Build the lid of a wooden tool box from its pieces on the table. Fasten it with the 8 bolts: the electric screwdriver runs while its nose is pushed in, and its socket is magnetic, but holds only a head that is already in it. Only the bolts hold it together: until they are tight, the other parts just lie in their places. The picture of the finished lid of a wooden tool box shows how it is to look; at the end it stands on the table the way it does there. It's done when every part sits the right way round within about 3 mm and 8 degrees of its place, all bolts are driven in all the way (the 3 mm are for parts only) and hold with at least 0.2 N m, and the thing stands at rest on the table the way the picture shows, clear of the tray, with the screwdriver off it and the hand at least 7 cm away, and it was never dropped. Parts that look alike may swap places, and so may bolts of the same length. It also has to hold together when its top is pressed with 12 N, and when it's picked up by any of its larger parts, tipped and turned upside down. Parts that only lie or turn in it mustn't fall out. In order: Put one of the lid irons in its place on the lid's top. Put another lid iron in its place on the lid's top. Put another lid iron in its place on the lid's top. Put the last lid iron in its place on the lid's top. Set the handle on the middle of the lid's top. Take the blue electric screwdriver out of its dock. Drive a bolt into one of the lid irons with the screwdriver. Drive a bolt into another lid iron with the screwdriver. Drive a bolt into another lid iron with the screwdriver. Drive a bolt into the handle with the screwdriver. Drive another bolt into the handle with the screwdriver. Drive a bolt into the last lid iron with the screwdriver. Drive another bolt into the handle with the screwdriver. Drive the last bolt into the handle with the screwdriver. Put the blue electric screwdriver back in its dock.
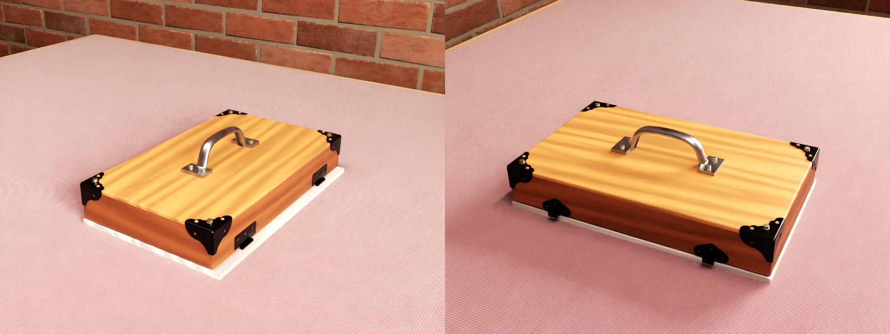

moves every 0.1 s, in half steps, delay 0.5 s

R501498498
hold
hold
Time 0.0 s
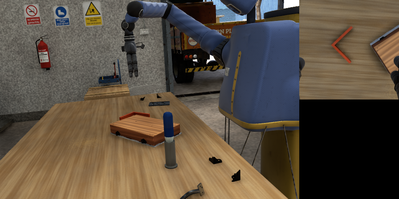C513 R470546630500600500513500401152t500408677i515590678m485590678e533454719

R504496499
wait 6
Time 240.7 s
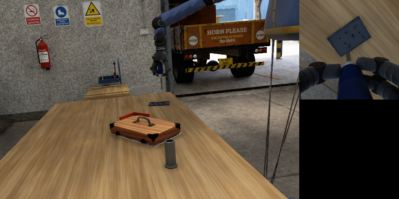C513 R515567709497600506426494567021t500477658i515520660m485521660e610437738

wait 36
R499500496
R492506492
R485516489
R480522486
R482522486
R485518487
R491510490
R497500495
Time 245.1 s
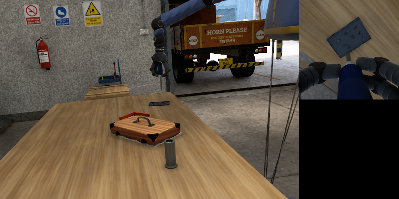C513 R513568708497600506426494567021t500477658i515520660m485521660e609437737

hold
hold
hold
hold
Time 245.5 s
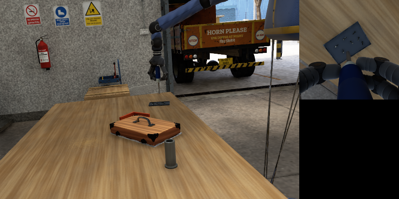C513 R509574706497600506426494567021t500477658i515520660m485521660e604441734

hold
hold
hold
hold
hold
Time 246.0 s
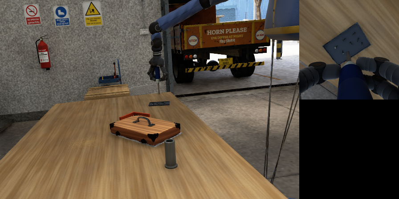C513 R509574706497600506426494567021t500477658i515520660m485521660e604441734

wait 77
R497502497
R490510494
R482522492
R475532489e466520477
R473538490
R475534489
R481528490
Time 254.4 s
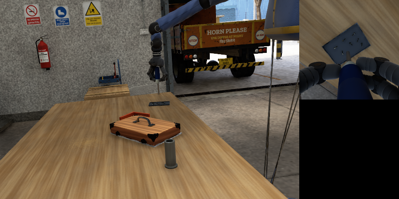C513 R508575706497600506426494567021t500477658i515520660m485521660e603441733

R488522494
R495516497
R499510496
R501504498
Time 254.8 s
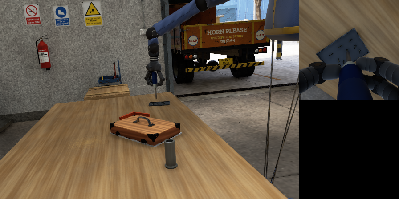C513 R502584704497600506426494567021t500477658i515520660m485521660e597445729

R501502498
hold
hold
hold
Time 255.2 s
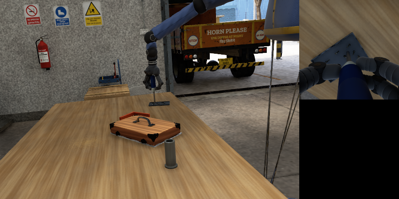C513 R500589704497600506426494567021t500477658i515520660m485521660e593449726

hold
hold
hold
R501496498
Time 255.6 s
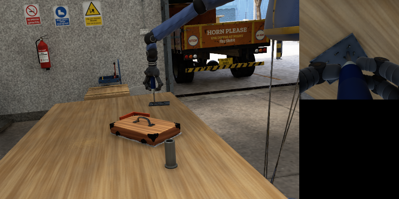C513 R500591703497600506426494567021t500477658i515520660m485521660e593450726

hold
R503498497
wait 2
R501496498
hold
R501496498
R501496498
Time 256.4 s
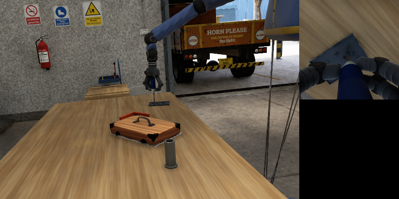C513 R500591703497600506426494567021t500477658i515520660m485521660e593450726

hold
R501496498
R501494498
hold
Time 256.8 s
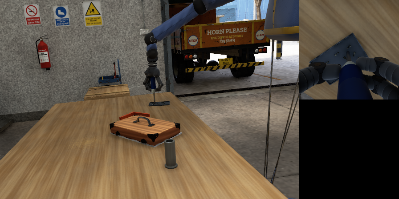C513 R500592704497600506426494567021t500477658i515520660m485521660e593451725

hold
hold
hold
hold
R502494500
R502496500
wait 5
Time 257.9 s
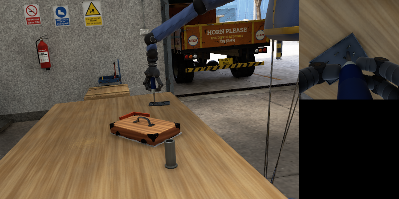C513 R500592704497600506426494567021t500477658i515520660m485521660e593451725

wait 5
R501494498
R501486498
R501478498
R501474498
R503478497
R503486497
R501492498
hold
hold
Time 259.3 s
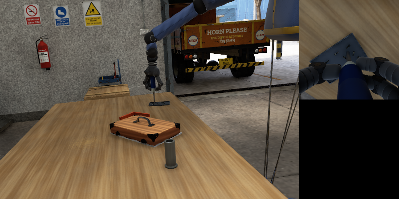C513 R500589704497600506426494567021t500477658i515520660m485521660e593450726

hold
hold
hold
hold
